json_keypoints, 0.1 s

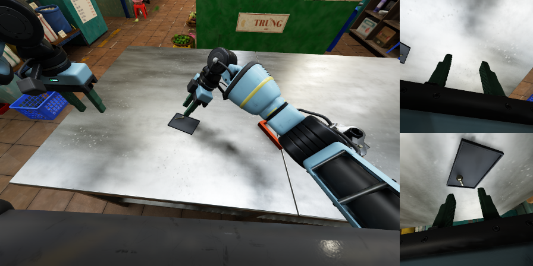R 597 73 72, -12 56 -82, -98 -19 1, 40. L 489 333 171, 1 0 -100, -1 100 0, 49. Base. Camera 211 4 458, 57 3 -82, 5 -100 0
{"right": {"points": [610.7, 5.6, 170.2, 625.9, 78.5, 71.5, 567.2, 67.2, 72.2]}, "left": {"points": [488.1, 333.1, 290.7, 488.9, 368.0, 170.7, 489.5, 298.6, 170.6]}, "base": [0.0, 0.0, 0.000]}

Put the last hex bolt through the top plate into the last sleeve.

{"right": {"points": [614.7, 24.4, 156.3, 630.9, 97.4, 57.9, 572.2, 86.6, 58.3]}, "left": {"points": [488.0, 333.0, 290.8, 488.9, 367.6, 170.7, 489.5, 298.3, 170.8]}, "base": [-0.1, -0.2, 0.000]}
